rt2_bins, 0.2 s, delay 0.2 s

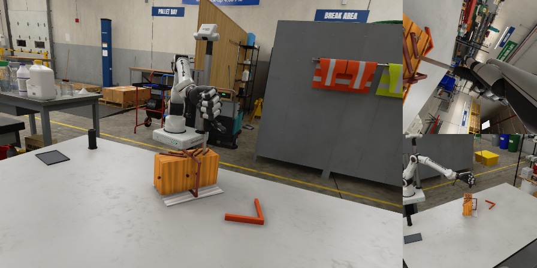R 659 616 310, 89 35 -27, -34 94 9, 0, tips 92 136 113, 31 50 89, 8 54 79, -17 57 81, -41 61 67. Base. Camera 1332 1049 503, -81 -51 -30, -56 82 10

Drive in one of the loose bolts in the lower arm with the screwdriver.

0 128 128 128 128 128 128 255 128 128 128 128 128 128 128 128 128 128 128 128 128 128 128 128 128 128
